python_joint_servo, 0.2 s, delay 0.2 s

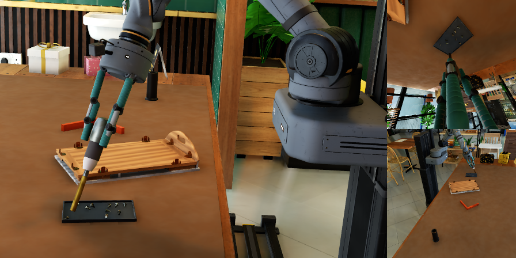R joints -73 105 39 97 22 57 12, 519 47 155, 27 37 -89, -96 -1 -29, 37. Torso joints 743. Base. Camera 337 1227 528, -1 -96 -28, -100 -1 6
arm.servo_j([-1.266, 1.835, 0.678, 1.701, 0.390, 0.990, 0.207])
arm.gripper.move(0.037)
torso.move(0.743)
base.move(0.000, 0.000, 0.000)

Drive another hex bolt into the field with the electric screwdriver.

arm.servo_j([-1.233, 2.086, 0.908, 1.669, 0.584, 1.188, -0.386])
arm.gripper.move(0.020)
torso.move(0.755)
